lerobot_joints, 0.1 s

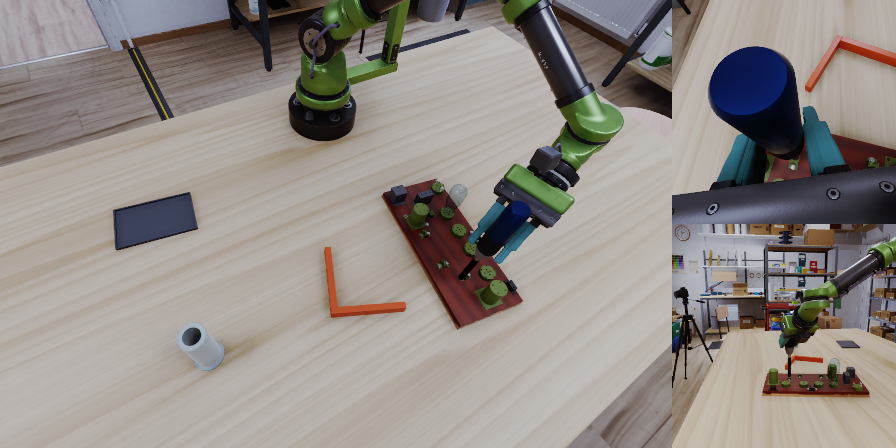R joints -28 44 -17 79 -64 78 -91, 527 -9 141, 18 -73 -65, -97 -24 0, 36. Camera 622 -380 588, -45 34 -83, 52 85 7
{"j1.pos": -28.1, "j2.pos": 44.0, "j3.pos": -17.1, "j4.pos": 79.0, "j5.pos": -63.6, "j6.pos": 78.4, "j7.pos": -90.7, "grip.pos": 39}

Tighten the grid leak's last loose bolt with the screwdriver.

{"j1.pos": -28.3, "j2.pos": 42.5, "j3.pos": -17.4, "j4.pos": 78.4, "j5.pos": -63.7, "j6.pos": 80.0, "j7.pos": -93.0, "grip.pos": 1}
